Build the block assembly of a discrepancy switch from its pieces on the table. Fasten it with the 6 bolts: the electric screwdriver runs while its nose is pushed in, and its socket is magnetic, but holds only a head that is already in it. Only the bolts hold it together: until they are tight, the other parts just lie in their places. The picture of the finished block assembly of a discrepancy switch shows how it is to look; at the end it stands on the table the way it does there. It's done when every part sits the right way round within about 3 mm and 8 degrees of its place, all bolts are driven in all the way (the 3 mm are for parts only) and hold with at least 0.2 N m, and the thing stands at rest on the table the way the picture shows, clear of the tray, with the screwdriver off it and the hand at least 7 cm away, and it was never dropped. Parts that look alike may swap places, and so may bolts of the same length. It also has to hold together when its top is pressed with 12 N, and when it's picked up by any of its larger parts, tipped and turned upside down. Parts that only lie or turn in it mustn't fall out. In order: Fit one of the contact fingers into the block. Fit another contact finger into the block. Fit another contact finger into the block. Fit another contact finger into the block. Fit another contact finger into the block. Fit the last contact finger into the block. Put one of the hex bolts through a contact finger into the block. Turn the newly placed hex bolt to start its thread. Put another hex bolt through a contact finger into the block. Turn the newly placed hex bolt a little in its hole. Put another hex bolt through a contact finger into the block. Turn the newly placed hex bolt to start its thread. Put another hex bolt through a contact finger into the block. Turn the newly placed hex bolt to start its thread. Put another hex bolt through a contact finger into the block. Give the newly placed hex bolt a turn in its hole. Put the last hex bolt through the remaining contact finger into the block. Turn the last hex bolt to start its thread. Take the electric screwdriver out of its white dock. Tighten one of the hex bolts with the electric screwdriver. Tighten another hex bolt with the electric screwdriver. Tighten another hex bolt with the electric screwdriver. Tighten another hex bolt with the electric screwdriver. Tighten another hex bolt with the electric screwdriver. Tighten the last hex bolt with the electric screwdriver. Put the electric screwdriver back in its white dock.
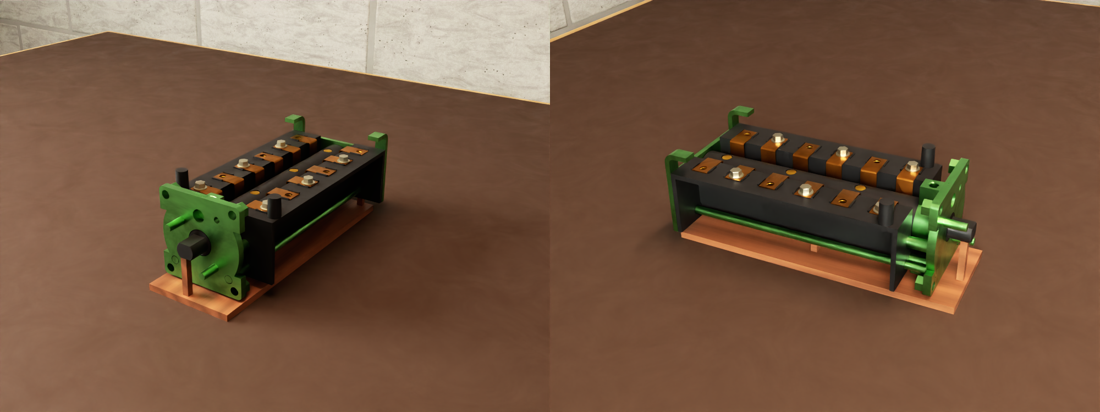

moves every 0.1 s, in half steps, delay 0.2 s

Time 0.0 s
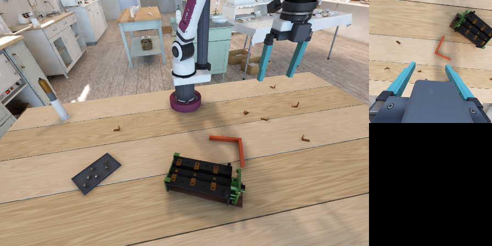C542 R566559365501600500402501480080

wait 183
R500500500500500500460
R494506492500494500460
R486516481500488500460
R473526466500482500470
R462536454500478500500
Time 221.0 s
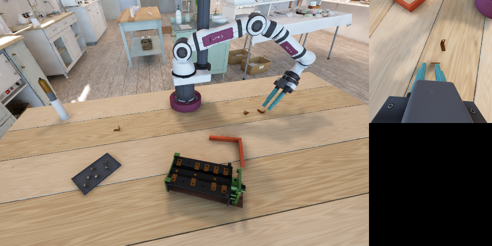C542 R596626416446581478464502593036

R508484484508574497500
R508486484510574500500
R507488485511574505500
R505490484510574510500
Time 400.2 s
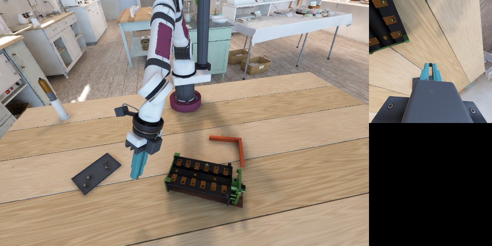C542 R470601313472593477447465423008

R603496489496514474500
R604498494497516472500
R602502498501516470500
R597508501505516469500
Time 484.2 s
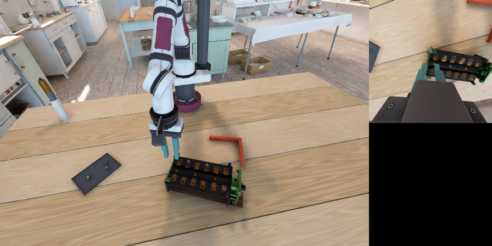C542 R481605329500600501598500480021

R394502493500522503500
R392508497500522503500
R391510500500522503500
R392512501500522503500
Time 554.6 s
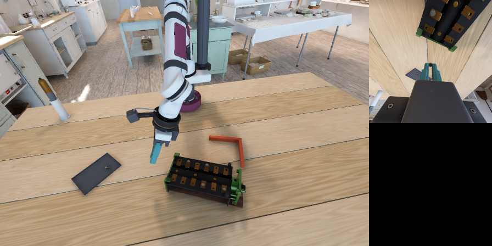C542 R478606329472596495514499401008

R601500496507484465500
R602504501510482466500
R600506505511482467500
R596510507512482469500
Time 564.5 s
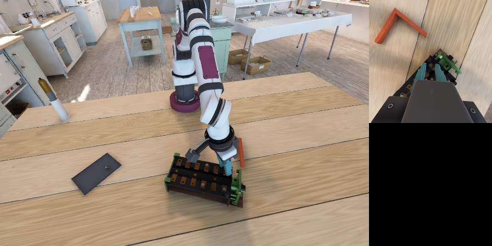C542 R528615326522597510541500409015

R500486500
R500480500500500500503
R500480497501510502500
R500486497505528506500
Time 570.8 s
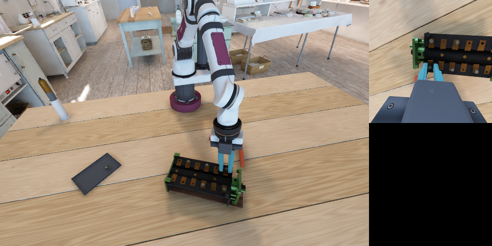C542 R531615325508599488404511526015

R500500500500500500497
hold
hold
hold
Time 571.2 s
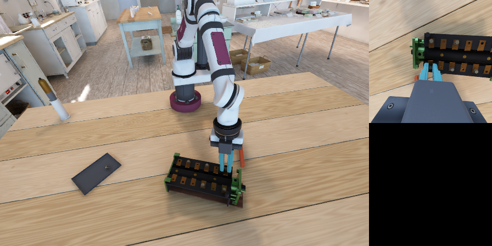C542 R531615325508599488404511526010

hold
R500500500500500500497
hold
hold
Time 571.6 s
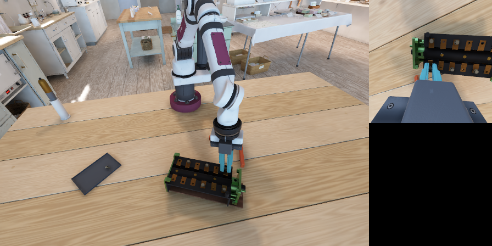C542 R531615325508599488404511526008

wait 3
R502498499505500504500
R502498499510500507500
R500500497514500509500
R500500497514498509500
R502500499510478507500
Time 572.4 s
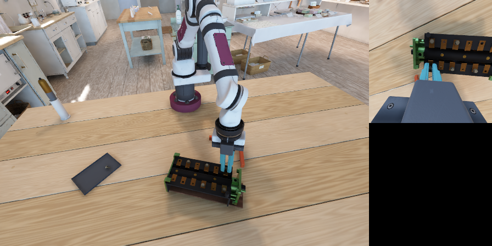C542 R531615325504600493404506527008

R503500500504456502500
R502500499500462500500
R500502500
hold
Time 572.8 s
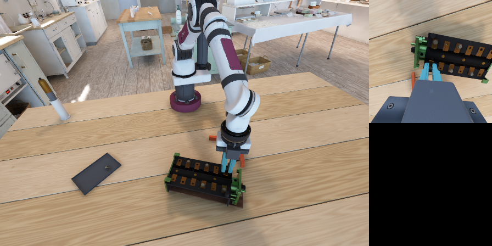C542 R531615325501600499400501507008

R500502500500500500500
R500502500
R502502499
hold
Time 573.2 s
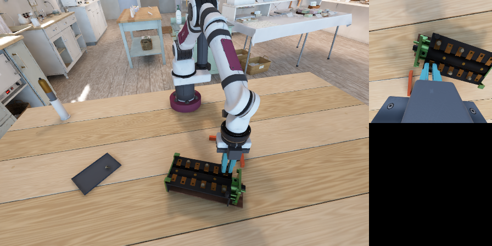C542 R531615325501600499400501503008

hold
hold
R501500502
hold
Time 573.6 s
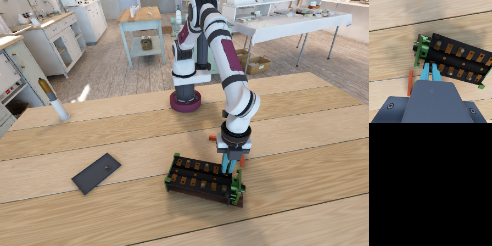C542 R531615325500600499400501503007

R500502503
R498502501
hold
R497502500
hold
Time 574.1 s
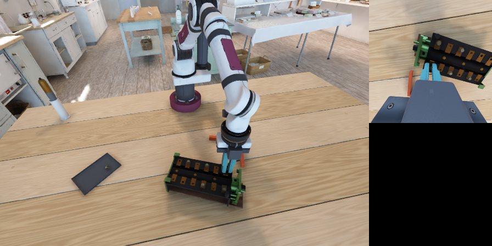C542 R531615325501600499400501503007

R500502500
hold
hold
hold
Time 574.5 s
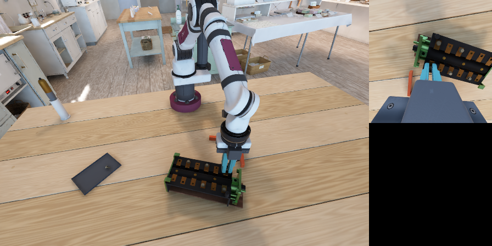C542 R531615325501600499400501503007

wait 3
R498500501500510500500
R497500502500552500500
R497502502500592500500
R495502504500608500500
R496500505500612500500
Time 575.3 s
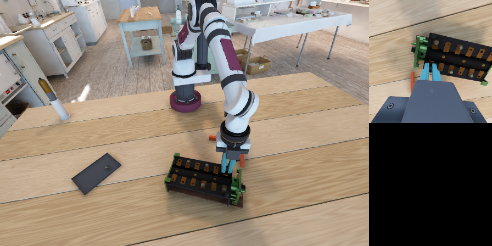C542 R531615324501600499405501530007

R496500505502614499500
R499502506502612499500
R499502506500612500500
R501500504500600500500
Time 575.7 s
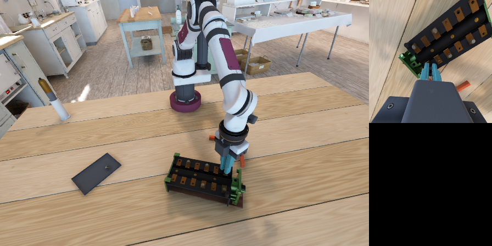C542 R530615324500600499460501592007

R502500503500560500500
R501498502500520500508
hold
hold
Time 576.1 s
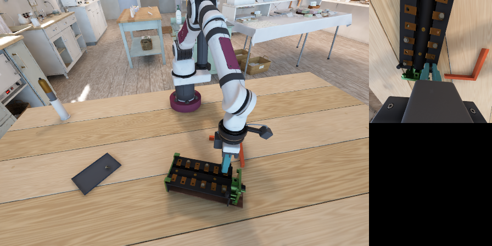C542 R529615325499600500517501598007

hold
R499500498499488498500
R499500496500448500500
R501500494500408500500
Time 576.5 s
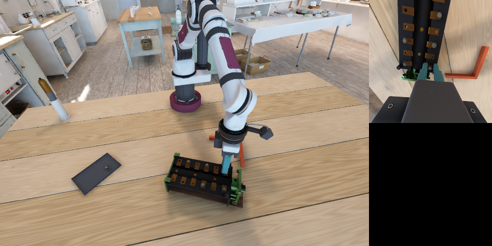C542 R529615325499600500516501599015

R502500496500392500500
R502500496500388500500
R504500495500388500500
R504500495501388502500
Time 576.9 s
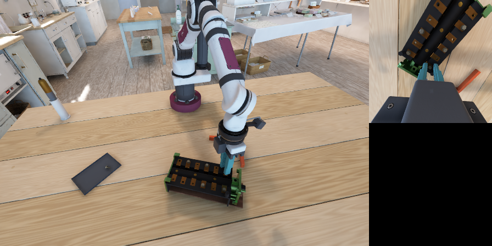C542 R530615324500600499450501587015

R503500498501388502500
R504500499500400500494
R503500500500440500500
hold
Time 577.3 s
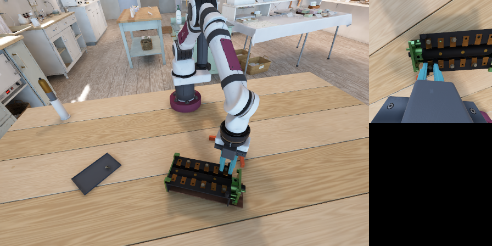C542 R531615324500600499402501520015

hold
R500502500500500500497
hold
R500502500500512500500
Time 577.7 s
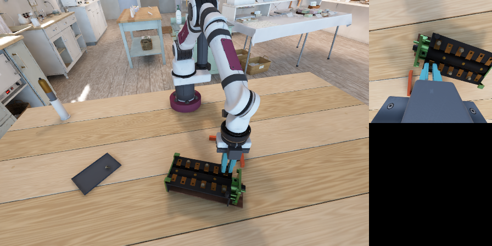C542 R531615325501600499400501503009

R498502501500552500500
R496502501500592500500
R495502504500610500500
R495502504500612500500
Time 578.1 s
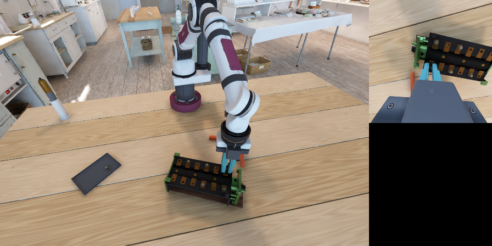C542 R531615324500600499404500529008

R498502504500612500500
R498502504500612500500
R499502506499612498500
R501502504499600498500
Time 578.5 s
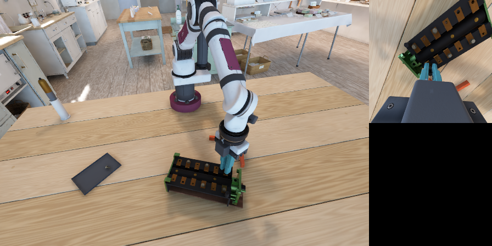C542 R530615324499600499460500591008

R500500503500560500500
R500500500500520500507
hold
hold
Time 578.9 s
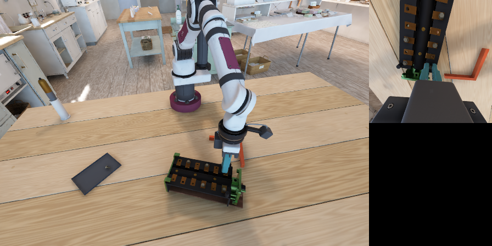C542 R529615325499600500517501599008

hold
R500498500500488500500
R500498497500448500500
R501500494500408500500
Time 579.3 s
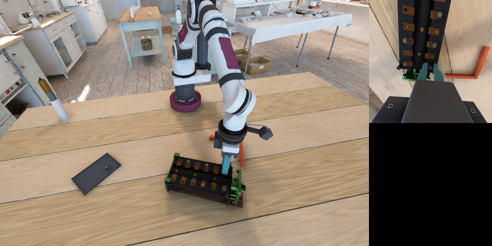C542 R529615324499600499516501599015

R501500494500390500500
R501500494500388500500
R502500496500388500500
R503500498501388502500
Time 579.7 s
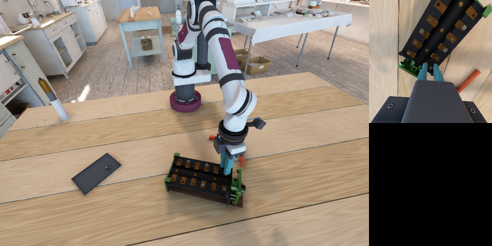C542 R530615324500600499450501586015

R504500499501390502500
R504500499500400500495
R503500498500440500500
R502500499500480500495
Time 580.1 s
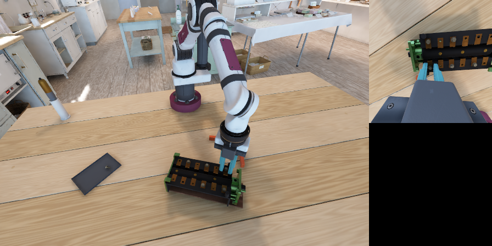C542 R531615325500600499402501520015

R501500502500498500496
R500500500500502500497
hold
R500500500500500500497
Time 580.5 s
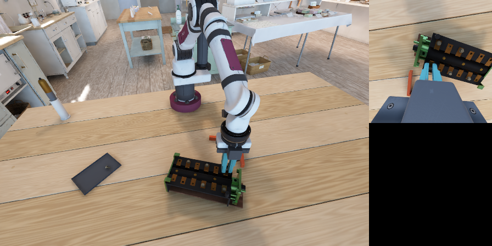C542 R531615325501600499400501503008

hold
R498502501500510500500
R496502501500552500500
R496502501500594500500
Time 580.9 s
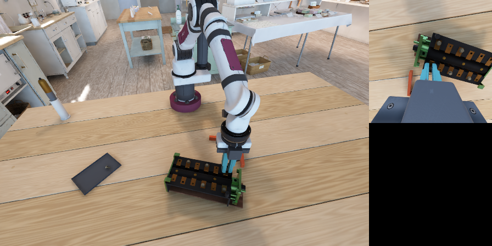C542 R531615325501600500400501504007

R495502504500610500500
R495502504500612500500
R496502505500612500500
R498502504500610500500
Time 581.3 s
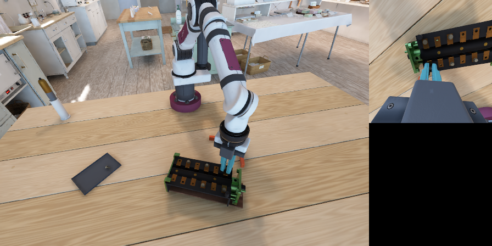C542 R530615324500600499425501567007

R499504506500612500500
R501502504500602500500
R500502503500560500500
R500500500500520500508
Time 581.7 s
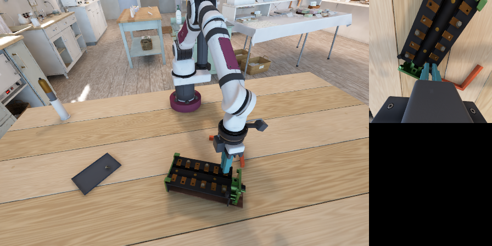C542 R529615324500600499500501600007

hold
hold
R500500500
R500500500500488500500
